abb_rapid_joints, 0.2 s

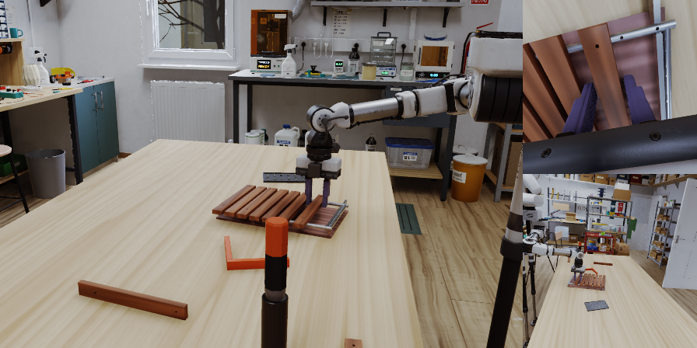R joints 98 83 -103 112 -101 81 120, 577 -288 43, 0 1 -100, -97 23 0, 34. Torso joints 660. Base. Camera 533 957 494, 15 -94 -29, -99 -16 1
MoveAbsJ [97.6,83.0,-102.6,112.4,-101.1,81.3,119.7], vmax, fine, tool0;
g_MoveTo 33.5;
Set_torso [659.6];
Set_base [0.0,0.0,0.0];

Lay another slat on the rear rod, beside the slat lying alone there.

MoveAbsJ [97.7,83.7,-101.8,112.8,-100.2,81.9,119.5], vmax, fine, tool0;
Set_base [0.0,0.1,0.0];
